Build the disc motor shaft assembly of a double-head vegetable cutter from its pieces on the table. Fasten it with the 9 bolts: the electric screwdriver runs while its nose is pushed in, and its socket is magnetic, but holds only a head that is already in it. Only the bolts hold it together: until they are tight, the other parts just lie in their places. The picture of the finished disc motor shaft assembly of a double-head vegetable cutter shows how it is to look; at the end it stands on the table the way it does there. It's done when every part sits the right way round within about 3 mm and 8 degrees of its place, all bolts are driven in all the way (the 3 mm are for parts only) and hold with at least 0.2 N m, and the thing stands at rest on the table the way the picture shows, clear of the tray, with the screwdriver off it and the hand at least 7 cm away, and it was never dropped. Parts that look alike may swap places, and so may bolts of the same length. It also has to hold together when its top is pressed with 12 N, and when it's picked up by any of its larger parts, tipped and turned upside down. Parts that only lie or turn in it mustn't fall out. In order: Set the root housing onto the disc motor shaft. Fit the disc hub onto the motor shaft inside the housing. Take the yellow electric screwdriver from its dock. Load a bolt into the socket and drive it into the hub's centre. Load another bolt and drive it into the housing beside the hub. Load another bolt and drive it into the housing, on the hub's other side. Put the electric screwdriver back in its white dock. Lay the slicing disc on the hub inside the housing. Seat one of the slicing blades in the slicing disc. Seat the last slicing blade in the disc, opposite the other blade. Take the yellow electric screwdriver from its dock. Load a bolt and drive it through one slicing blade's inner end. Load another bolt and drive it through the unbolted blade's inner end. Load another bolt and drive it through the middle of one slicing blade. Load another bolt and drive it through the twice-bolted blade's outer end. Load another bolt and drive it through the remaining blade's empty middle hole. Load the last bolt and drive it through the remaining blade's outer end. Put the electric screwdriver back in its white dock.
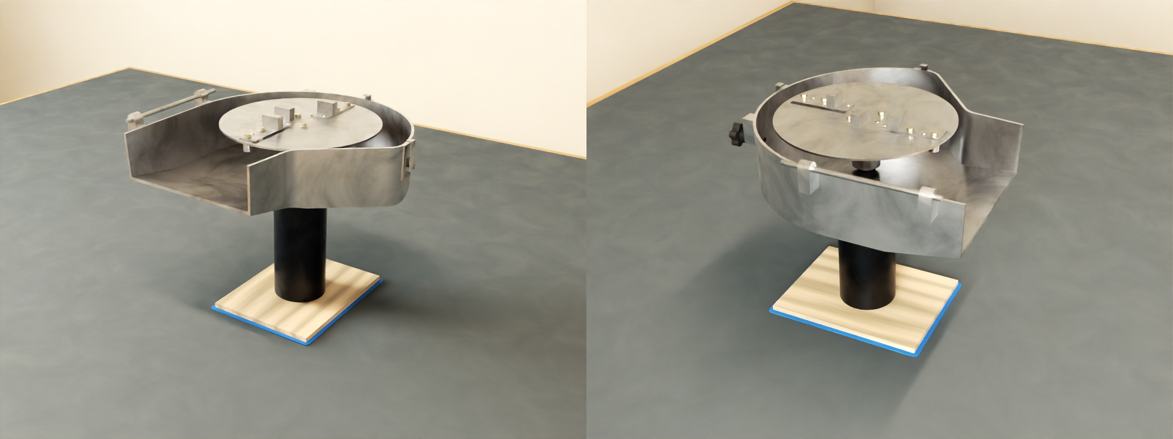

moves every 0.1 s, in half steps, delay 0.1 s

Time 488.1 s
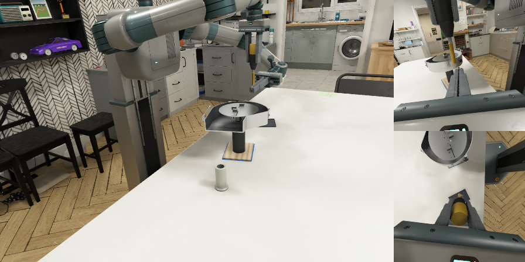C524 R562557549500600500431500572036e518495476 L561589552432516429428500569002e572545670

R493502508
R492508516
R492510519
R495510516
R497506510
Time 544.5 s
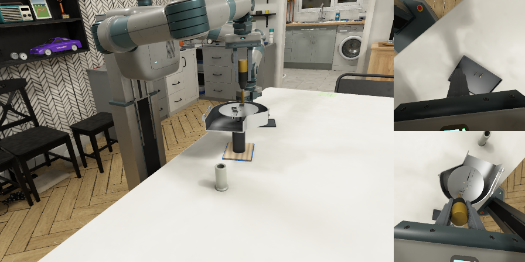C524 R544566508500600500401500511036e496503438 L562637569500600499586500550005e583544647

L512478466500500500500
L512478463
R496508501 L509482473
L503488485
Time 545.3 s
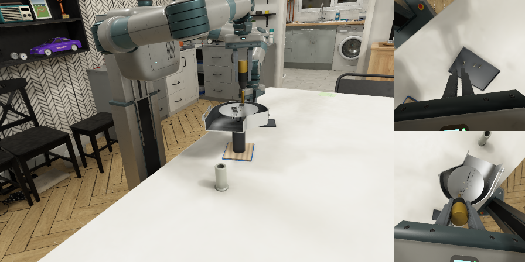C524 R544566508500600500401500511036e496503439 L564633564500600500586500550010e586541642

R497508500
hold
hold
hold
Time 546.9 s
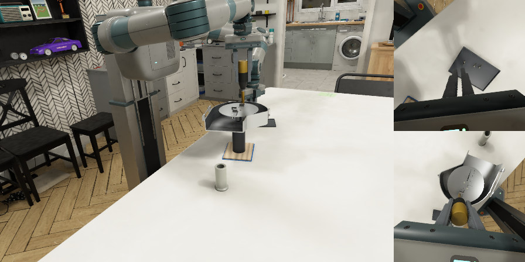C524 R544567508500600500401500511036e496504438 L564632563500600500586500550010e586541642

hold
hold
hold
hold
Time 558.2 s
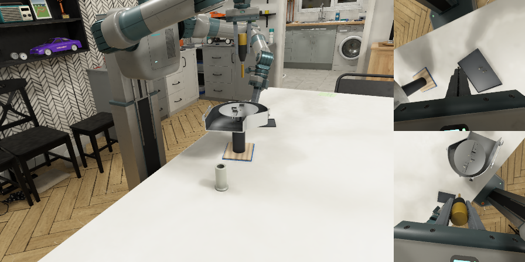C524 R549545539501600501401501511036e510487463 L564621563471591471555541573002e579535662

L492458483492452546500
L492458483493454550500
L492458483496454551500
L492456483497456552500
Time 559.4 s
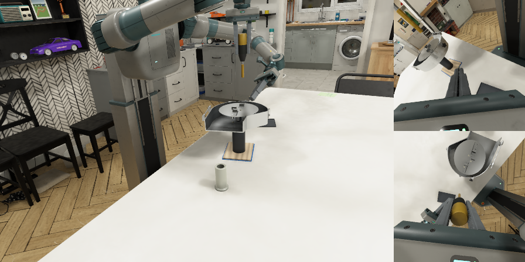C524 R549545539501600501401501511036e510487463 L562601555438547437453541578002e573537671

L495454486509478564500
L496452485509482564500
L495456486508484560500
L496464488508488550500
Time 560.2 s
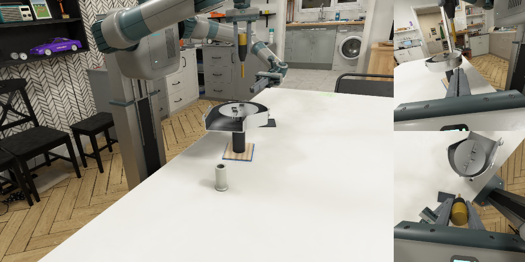C524 R549545539501600501401501511036e510487463 L562590552431516429428501570002e573542669

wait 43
R500498503500504500500
R508502507500516500500
R517506515500528500500
R528510524500542500500
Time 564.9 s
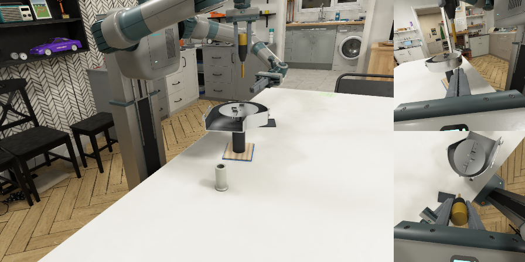C524 R549545539500600501401500513036e510487463 L561590552431515429428500570002e573543668

R535514529500552500500
R538518534499558498500
R539522531499560498500
R537524529499560498500
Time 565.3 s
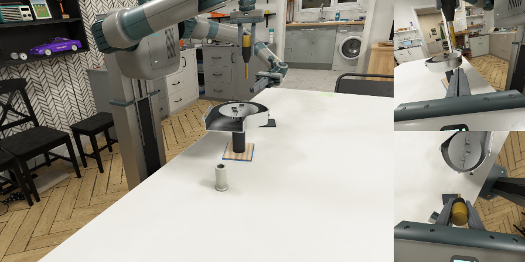C524 R555548543500600501408500539036e513487469 L562590552431515429428500570002e573543668

R532528526502556499500
R527530522502548499500
R518530517502534499500
R509524508499520498500
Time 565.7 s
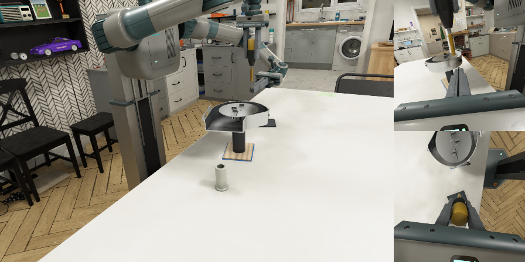C524 R561553548500600500425500566036e516488475 L562590552431515429428500570002e573543668

R502516503
hold
R497502500
hold
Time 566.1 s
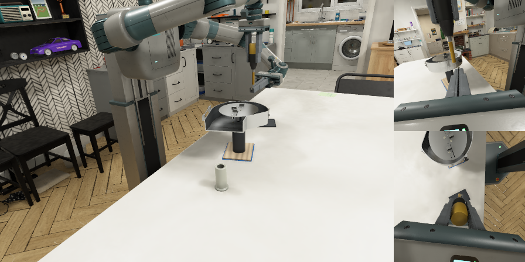C524 R563557549500600500431500572036e517490477 L561590552431515429428500570002e573543668

hold
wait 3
R496496501
R492502509
R491508517502500499500
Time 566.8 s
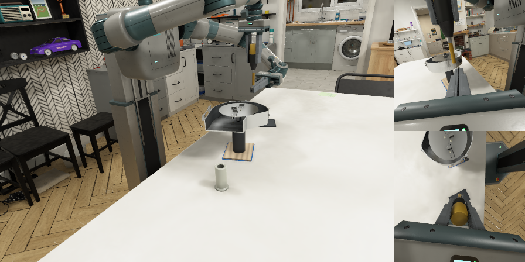C524 R563557549500600500431500572036e517490477 L561590552431515429428500570002e573543668

R491510517
R493510513
R496506508 L497496500
R498504504
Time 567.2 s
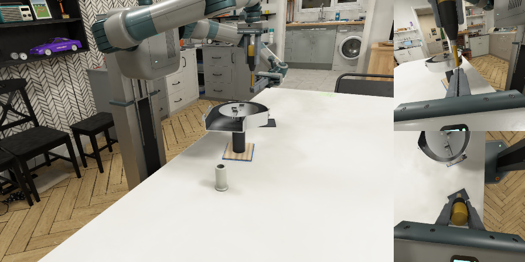C524 R562559552501600500431500572036e518491478 L561590552431515429428500570002e573543668

R497500502
R494498502
R492498499
R492498496
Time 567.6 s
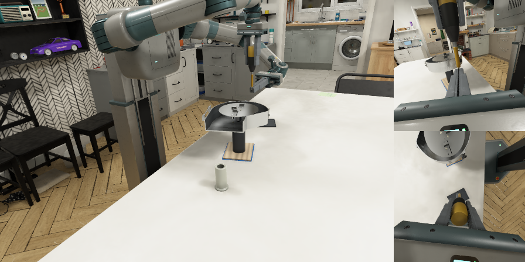C524 R562560552501600500431500572036e518492479 L562590552431516429428500570002e573542669

R496498495
R499498496
R502498499
R501498502
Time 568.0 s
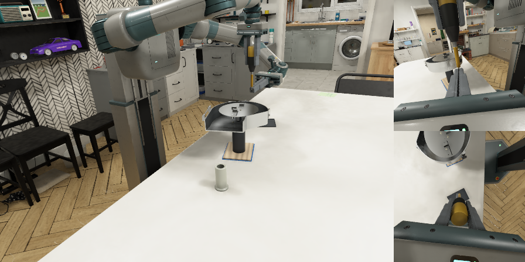C524 R562560552501600501431500572036e518492478 L561589552431516429428500570002e573542669

R497498502
R494496502
hold
R493496498
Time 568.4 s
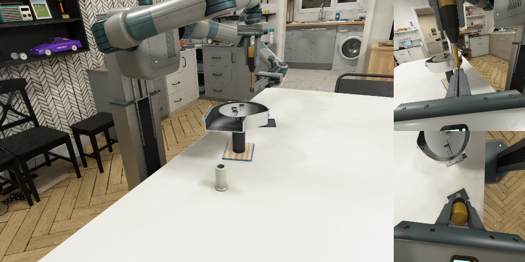C524 R562560552501600500431501572036e518492479 L562589552431515429428500570002e573542669

R496496498
R498496497501492502500
R497496500501462502500
R496496501501428502500
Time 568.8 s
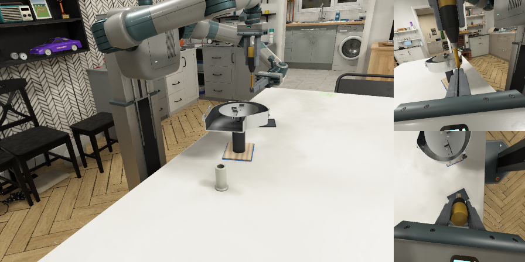C524 R562560552501600501429500571036e518492478 L561589552431515429428500570002e573542668

R496496501500404500500
R496496501500392500500
R496496501500390500500
R494496499501390502500
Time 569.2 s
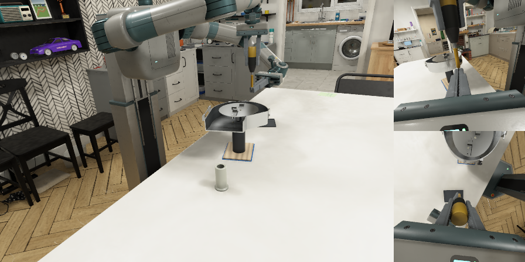C524 R562560552501600501404500527036e519494478 L561589552431515429428500570002e573542669

R494496499501390502500
R494498499501388502500
R494498499501388502500
R496498501501396502500
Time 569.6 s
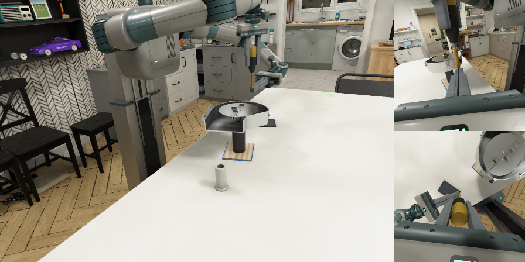C524 R561560552500600501406501465036e519497478 L561589552431515429428500570001e573542669

R496498501501428502500
R496498501501460502500
hold
hold
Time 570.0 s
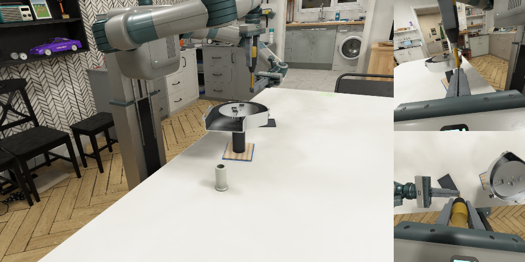C524 R561561552500600501427501432036e519499478 L561590552431516429428500570001e573542669

hold
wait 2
L497498500500500500515
L497498500500500500508
L497498500
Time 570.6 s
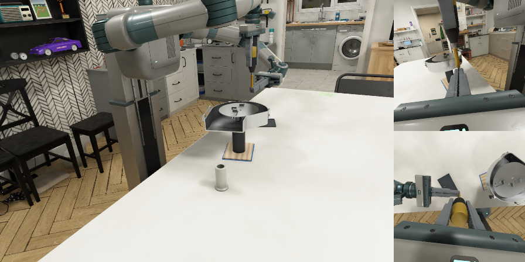C524 R561561552500600501428501431036e519499478 L561590552431516429428500570009e573542668

hold
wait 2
R497494500499500498500
R497492500
R497488500
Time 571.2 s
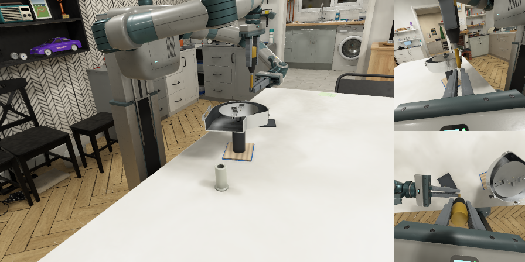C524 R561561552499600502428501431036e519500478 L562590552431516429428500570009e573542668

R496482498
R496474498
R496466498
R496466501
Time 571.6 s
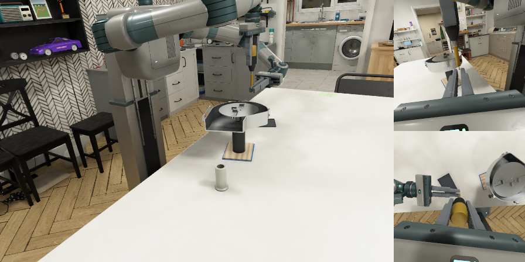C524 R561559552500600501428500431036e519498478 L562590552431515429428500570009e573542668

R496476501
hold
hold
hold
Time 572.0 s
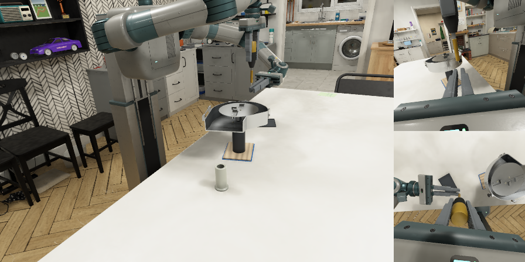C524 R561555552500600501428501431036e519496478 L562590552431516429428500570009e573542668

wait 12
R495494494500504500500 L498498501
R486492475500516500500 L505500506
R477490450500530500500 L512504516502500496500
R465486421500546500500 L521516524509500486500
R456484403500558500500 L527530529519502473500e504468509
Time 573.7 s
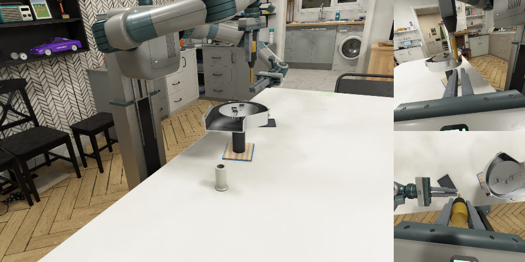C524 R560555549500600501423500436036e518496475 L562590553431516429429500570009e573542669

R450482392500564500500e446482403 L531544534528504458500
R451484389500566500500 L532554539534506449500
R451490389500568500500 L533560540537508444500
R453500392501568502500 L534562542538508441504
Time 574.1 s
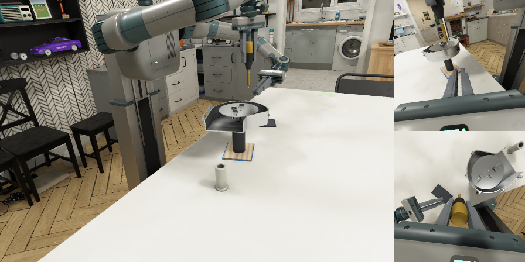C524 R553553533501600501406501465036e509493459 L567596558435537434430505572009e573536671

R454514397501566502500 L534564537539510442500
R459526410500558503500 L531566537539512442500
R471532439498540501500 L531566534542512443497
R484528469 L530566535542514443500e521478471
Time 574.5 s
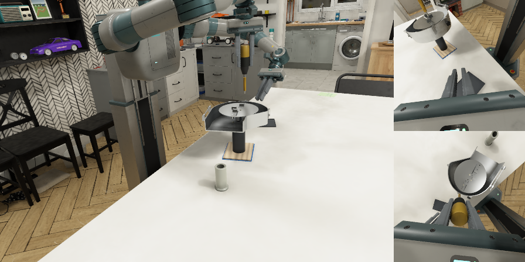C524 R546555516500600502400500502036e499494444 L573607564449569449437510577013e574531672

R493516490 L530566535543514444500
L530566535544516446500
L529564531546516448500
L528560527544516449500
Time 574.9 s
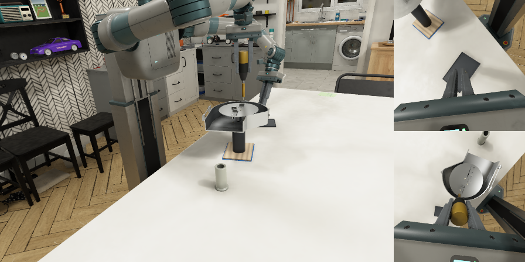C524 R545559512500600501401500511036e497495441 L578618570470591471446509584010e577528667

L525556523542514453500
L521552521535512460500
L514542515522508473500
L506530508e511510469
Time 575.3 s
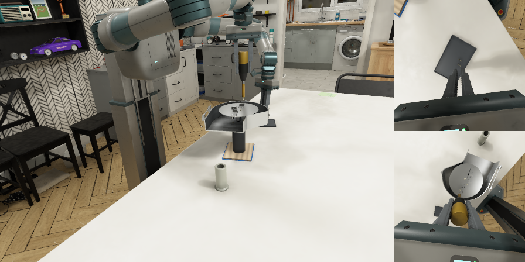C524 R545559512500600501401500511036e497495441 L582628574494600495455502589010e582530657

hold
L498506501502500499500
hold
hold
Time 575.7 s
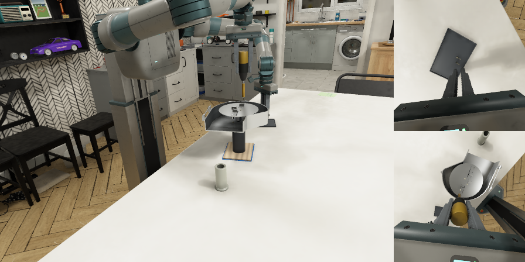C524 R545559512500600501401500511036e497495441 L583632575500600500457500590010e584531654

hold
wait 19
R497502502 L493498498500502500497
R499516506 L485502494500504500505
R500526510 L476508488500506500490
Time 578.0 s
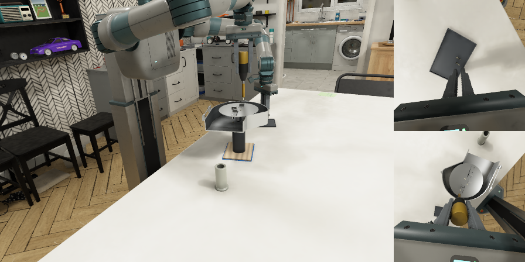C524 R545559512500600501401500511036e497495441 L583633575500600500457500590010e584531653

R500522507 L469512486500508500500
R501514504 L471512485500508500500
R498504504 L480512490
L488510494
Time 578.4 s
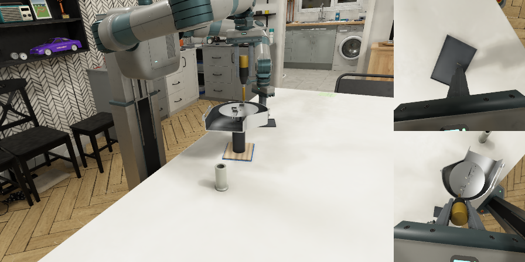C524 R546563513500600501401500511036e498498442 L579635573500600500461500592000e584533651

L493508498
R494496502 L496508498
R494498499 L497506500
R495498496 L497506500
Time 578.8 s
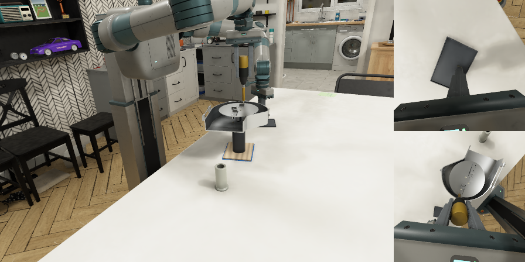C524 R545563514500600501401500511036e498498442 L578637573500600500462500592000e584534650

R499498496
hold
R501498502
R498498504
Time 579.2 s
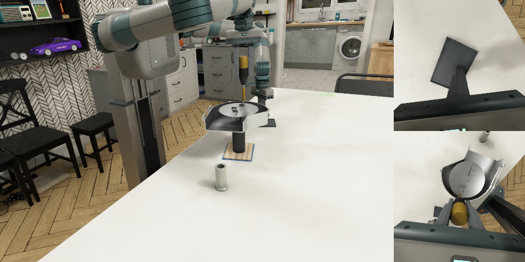C524 R545563513500600501401500511036e498498442 L578637573500600500462500592000e584535650

hold
R494498499
R494500499
R496502498
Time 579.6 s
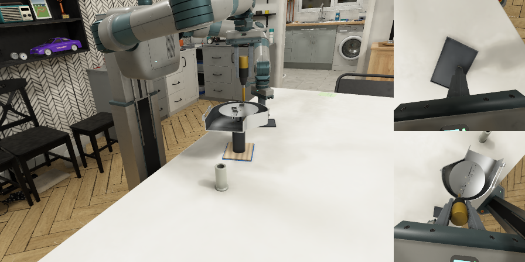C524 R545564513500600500401500511036e499498443 L578637573500600500462500592000e584535650

hold
hold
hold
hold
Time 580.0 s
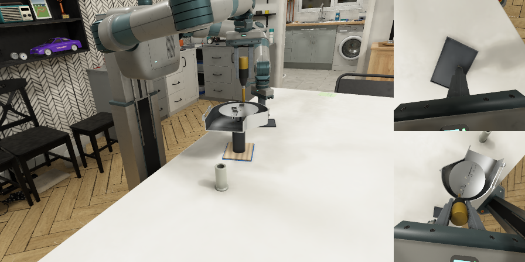C524 R545564513500600501401500511036e498499442 L578637573500600500462500592000e584535650

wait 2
R497498500 L500500497
R497502500 L503500490
R497508500 L506500485
R497512500 L509502483
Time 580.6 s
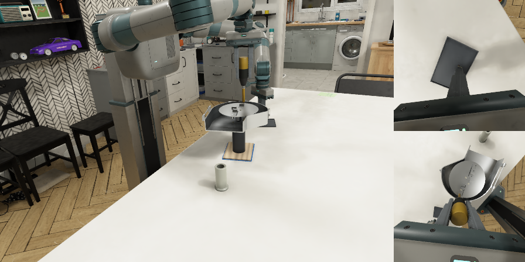C524 R545565513500600500401500511036e499499442 L578637572500600500462500592000e585535650

R497512500 L511502482
R497514500 L510502480
R497512500 L509500483
L506494488
